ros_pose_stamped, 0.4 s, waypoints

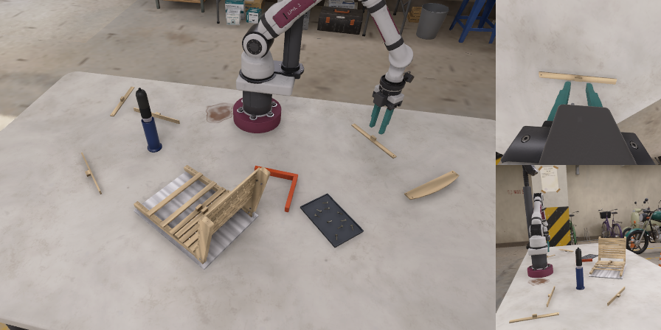R 38 403 58, 0 -1 -100, -74 -68 1, 30. Camera 993 191 765, -69 -16 -70, -22 98 -1
pose: {position: {x: 0.0381, y: 0.4028, z: 0.0583}, orientation: {x: 0.916, y: -0.402, z: 0.002, w: 0.004}}
gripper: {position: 0.0301}

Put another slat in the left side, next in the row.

pose: {position: {x: 0.0383, y: 0.4025, z: 0.0184}, orientation: {x: 0.914, y: -0.406, z: 0.002, w: 0.004}}
